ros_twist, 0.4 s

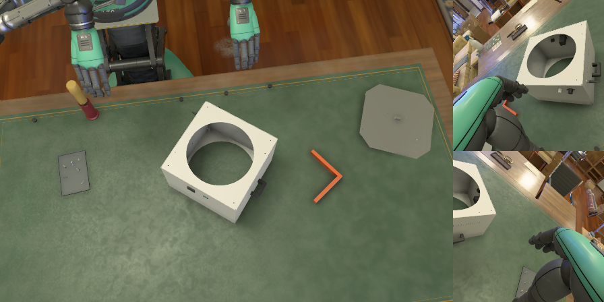R 471 13 381, -1 0 -100, 100 0 -1, 96, tips 15 -12 123, 21 106 124, 4 106 125, -13 107 122, -28 104 102. L 416 378 343, -1 0 -100, -100 0 1, 96, tips 15 12 123, 21 -106 124, 4 -106 125, -13 -107 122, -28 -104 102. Base. Camera 1085 255 1296, -36 5 -93, 14 99 0

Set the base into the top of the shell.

right_twist: {linear: {x: -0.001, y: 0.001, z: 0.001}, angular: {x: 0.00, y: 0.00, z: 0.00}}
right_gripper: {position: 0.096}
right_thumb: {thumb_x: 0.000, thumb_y: 0.000, thumb_z: 0.000}
right_index: {index_x: 0.000, index_y: 0.000, index_z: 0.000}
right_middle: {middle_x: 0.000, middle_y: 0.000, middle_z: 0.000}
right_ring: {ring_x: 0.000, ring_y: 0.000, ring_z: 0.000}
right_little: {little_x: 0.000, little_y: 0.000, little_z: 0.000}
left_twist: {linear: {x: -0.001, y: 0.001, z: 0.000}, angular: {x: 0.00, y: 0.00, z: 0.00}}
left_gripper: {position: 0.096}
left_thumb: {thumb_x: 0.000, thumb_y: 0.000, thumb_z: 0.000}
left_index: {index_x: 0.000, index_y: 0.000, index_z: 0.000}
left_middle: {middle_x: 0.000, middle_y: 0.000, middle_z: 0.000}
left_ring: {ring_x: 0.000, ring_y: 0.000, ring_z: 0.000}
left_little: {little_x: 0.000, little_y: 0.000, little_z: 0.000}
cmd_vel: {linear: {x: -0.105, y: 0.064}, angular: {z: 0.000}}
